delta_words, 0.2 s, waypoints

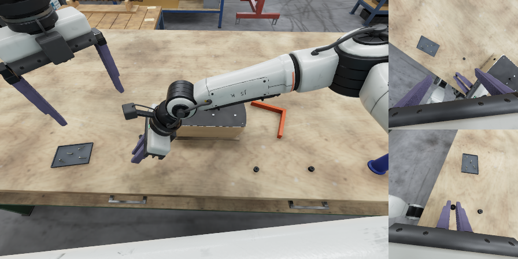R -170 466 236, -56 83 -7, -11 0 99, 15. L -232 285 279, 1 100 1, 71 -2 71, 128. Base. Head -5 55. Camera 1282, 0 82 58, 100 0 0

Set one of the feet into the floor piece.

R right 26 up 23 away 17 cw 6 tipright 2 close 5 L right 0 tipaway 0 B500500500
